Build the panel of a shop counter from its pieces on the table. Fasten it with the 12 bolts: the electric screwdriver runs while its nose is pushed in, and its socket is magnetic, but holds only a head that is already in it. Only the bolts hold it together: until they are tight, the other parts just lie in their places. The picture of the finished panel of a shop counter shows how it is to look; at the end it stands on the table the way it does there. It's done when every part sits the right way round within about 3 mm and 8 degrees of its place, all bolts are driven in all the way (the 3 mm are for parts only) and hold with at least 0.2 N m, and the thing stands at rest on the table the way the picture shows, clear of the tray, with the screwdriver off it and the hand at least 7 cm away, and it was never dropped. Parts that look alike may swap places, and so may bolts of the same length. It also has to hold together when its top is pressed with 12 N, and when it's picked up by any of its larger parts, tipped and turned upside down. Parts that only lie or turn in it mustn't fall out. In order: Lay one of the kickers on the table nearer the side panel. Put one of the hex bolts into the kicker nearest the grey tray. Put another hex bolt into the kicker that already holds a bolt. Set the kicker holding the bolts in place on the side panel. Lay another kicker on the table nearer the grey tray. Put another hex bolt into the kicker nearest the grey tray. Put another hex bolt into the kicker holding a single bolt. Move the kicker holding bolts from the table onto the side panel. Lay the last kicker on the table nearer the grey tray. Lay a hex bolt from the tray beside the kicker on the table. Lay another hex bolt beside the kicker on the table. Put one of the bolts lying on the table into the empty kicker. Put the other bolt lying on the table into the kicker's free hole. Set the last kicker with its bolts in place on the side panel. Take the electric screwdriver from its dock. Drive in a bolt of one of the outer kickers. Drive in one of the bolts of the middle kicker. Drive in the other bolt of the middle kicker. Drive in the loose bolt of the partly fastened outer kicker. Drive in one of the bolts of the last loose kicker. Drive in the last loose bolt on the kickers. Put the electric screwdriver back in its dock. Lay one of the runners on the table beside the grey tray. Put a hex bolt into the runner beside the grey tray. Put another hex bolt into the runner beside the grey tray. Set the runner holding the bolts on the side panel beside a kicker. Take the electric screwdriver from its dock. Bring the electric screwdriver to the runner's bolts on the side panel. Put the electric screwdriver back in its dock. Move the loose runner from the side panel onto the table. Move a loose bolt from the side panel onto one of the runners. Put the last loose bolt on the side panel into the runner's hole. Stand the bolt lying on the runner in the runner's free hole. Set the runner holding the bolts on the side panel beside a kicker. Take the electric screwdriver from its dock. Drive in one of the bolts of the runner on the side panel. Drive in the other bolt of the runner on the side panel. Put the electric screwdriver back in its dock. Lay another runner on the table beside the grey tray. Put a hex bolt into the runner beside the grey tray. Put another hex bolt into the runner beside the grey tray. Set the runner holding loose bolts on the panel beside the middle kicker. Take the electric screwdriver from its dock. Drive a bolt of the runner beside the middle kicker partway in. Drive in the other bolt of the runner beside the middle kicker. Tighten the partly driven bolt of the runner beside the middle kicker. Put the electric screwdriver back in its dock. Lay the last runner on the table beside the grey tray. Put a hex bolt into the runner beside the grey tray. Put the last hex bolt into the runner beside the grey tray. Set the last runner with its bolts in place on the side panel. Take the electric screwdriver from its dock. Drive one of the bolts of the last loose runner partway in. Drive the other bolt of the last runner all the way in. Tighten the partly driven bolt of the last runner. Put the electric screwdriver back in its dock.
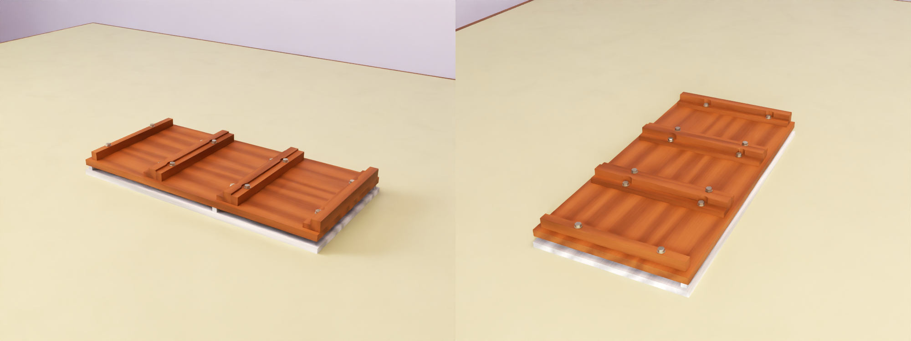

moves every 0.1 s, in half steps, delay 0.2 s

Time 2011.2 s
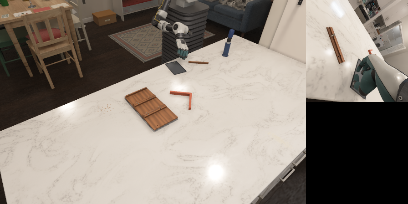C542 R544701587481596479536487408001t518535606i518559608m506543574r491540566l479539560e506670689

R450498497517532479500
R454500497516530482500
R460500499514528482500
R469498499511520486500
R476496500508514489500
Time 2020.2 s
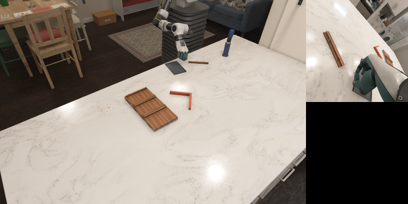C542 R551702585488599489544495411000t518539606i519552608m507543571r490541563l479540558e512669684

R545492501490462511500
R546494503490462511500
R546492503492462511500
R546490503492460511500
R544488504492460511500
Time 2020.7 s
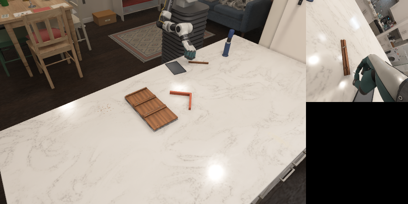C542 R563701585484596476574496432000t518539606i519552608m507543571r490541564l479540558e520672683

R542488505490460511500
R543492507491462513500
R542494505491462513500
R545492506492462511500
R544488504492462511500
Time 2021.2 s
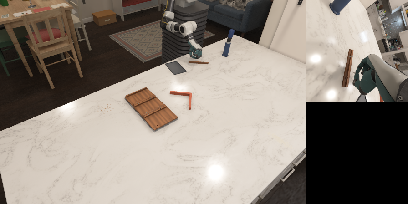C542 R573699585484592463592501461000t518539606i519552608m507543571r490541564l479540558e527673681

R541490503492464511500
R534492502493470510500
R526492503494478507500
R519492502497486504500
R510494502498492501500
